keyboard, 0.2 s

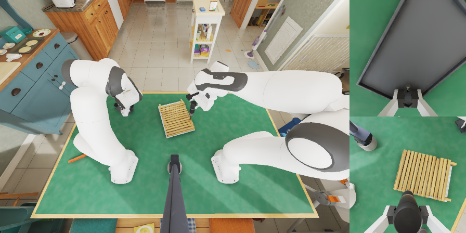R 126 624 455, -40 89 -23, -50 0 87, 36. L -411 881 584, 0 100 0, 0 0 100, 10. Head 0 60. Camera 1656, 0 87 50, 100 0 0

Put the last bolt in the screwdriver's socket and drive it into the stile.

R> d1 f1 x10
